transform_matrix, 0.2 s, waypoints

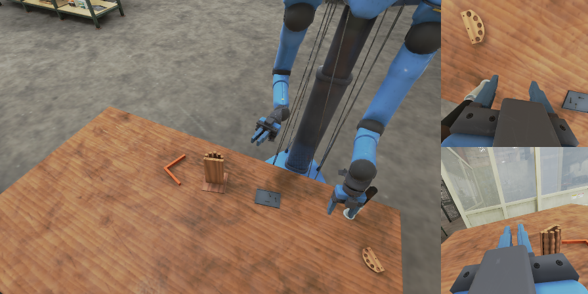R 458 -215 1038, 98 -20 4, -20 -98 1, 16. L 531 177 879, 20 7 -98, 23 -97 -2, 68. Base. Camera 1081 -73 1724, -59 -29 -76, -43 90 -1
right matrix: -0.039 -0.202 0.979 0.458 0.015 -0.979 -0.202 -0.215 0.999 0.007 0.041 1.038; gripper: 0.016
left matrix: 0.951 0.234 0.203 0.531 0.225 -0.972 0.068 0.177 0.213 -0.019 -0.977 0.879; gripper: 0.068
base: 0.000 0.000 0.000

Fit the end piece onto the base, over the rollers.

right matrix: -0.039 -0.195 0.980 0.458 0.009 -0.981 -0.195 -0.215 0.999 0.002 0.040 1.038
left matrix: 0.883 0.464 0.065 0.573 0.461 -0.885 0.060 0.253 0.086 -0.023 -0.996 0.849
